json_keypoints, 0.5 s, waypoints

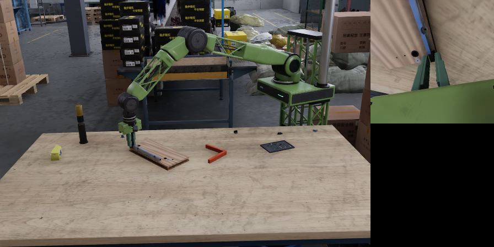R 1086 122 27, 1 -1 -100, 94 35 0, 14. Base. Camera 1462 1892 845, -33 -87 -37, -93 37 -3
{"arm": {"points": [1085.6, 123.5, 147.0, 1070.3, 116.2, 26.9, 1102.4, 128.3, 27.0]}, "base": [0.0, 0.0, 0.000]}

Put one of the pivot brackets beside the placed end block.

{"arm": {"points": [1089.4, 94.9, 173.4, 1072.9, 88.2, 53.5, 1104.8, 100.6, 53.3]}, "base": [-0.3, 0.2, 0.000]}
